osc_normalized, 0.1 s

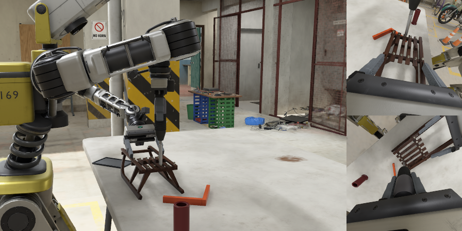R 359 -25 257, 0 0 -100, 34 94 0, 37. L 347 104 107, 3 -85 -52, -100 -3 0, 103. Base. Camera 22 -1134 447, 32 93 -16, 95 -32 0

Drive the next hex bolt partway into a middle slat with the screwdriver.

[-0.003, -0.002, -0.007, 0.009, -0.016, -0.001, 0.51, 0.000, 0.000, 0.000, 0.000, 0.000, 0.000, -0.87, 0.000, 0.000, 0.000]
